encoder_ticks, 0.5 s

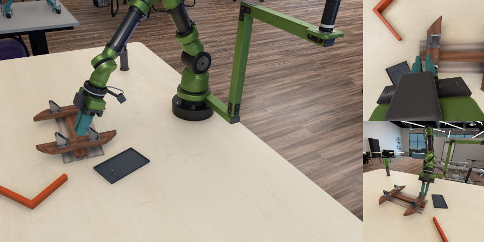R joints -3 22 15 112 -38 29 27, 463 102 102, 43 0 -90, 10 -99 5, 13. Camera 602 977 674, -42 -74 -54, -88 47 3
2013,2303,2216,3322,1614,2375,2360,13

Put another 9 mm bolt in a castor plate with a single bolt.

2008,2378,2258,3212,1848,2551,2542,13
